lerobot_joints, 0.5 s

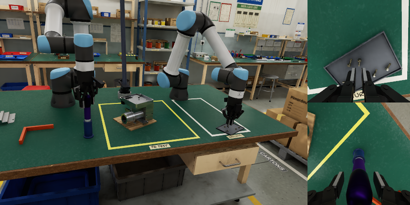R joints 1 -1 116 116 90 -44, 511 -277 182, 2 0 -100, 71 -71 1, 56. L joints -22 19 116 135 90 -33, 590 491 49, 0 0 -100, 19 98 0, 11. Camera 1445 -292 544, -88 32 -36, 32 95 7
{"right_j1.pos": 1.1, "right_j2.pos": -0.6, "right_j3.pos": 116.0, "right_j4.pos": 116.3, "right_j5.pos": 89.9, "right_j6.pos": -43.8, "right_grip.pos": 65, "left_j1.pos": -22.1, "left_j2.pos": 19.1, "left_j3.pos": 115.6, "left_j4.pos": 134.6, "left_j5.pos": 89.8, "left_j6.pos": -33.0, "left_grip.pos": 13}

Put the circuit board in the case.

{"right_j1.pos": -2.0, "right_j2.pos": -5.2, "right_j3.pos": 109.2, "right_j4.pos": 104.6, "right_j5.pos": 89.6, "right_j6.pos": -50.0, "right_grip.pos": 69, "left_j1.pos": -22.1, "left_j2.pos": 19.1, "left_j3.pos": 115.6, "left_j4.pos": 134.6, "left_j5.pos": 89.8, "left_j6.pos": -33.0, "left_grip.pos": 13}
